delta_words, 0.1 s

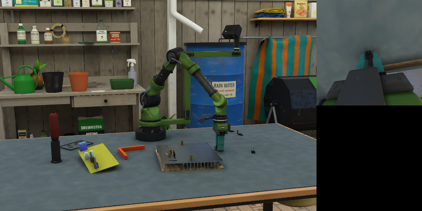R 288 490 1632, 0 100 -1, 8 -1 -100, 24. Camera 510, 0 17 99, 100 1 0

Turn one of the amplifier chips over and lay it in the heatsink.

R left 1 up 8
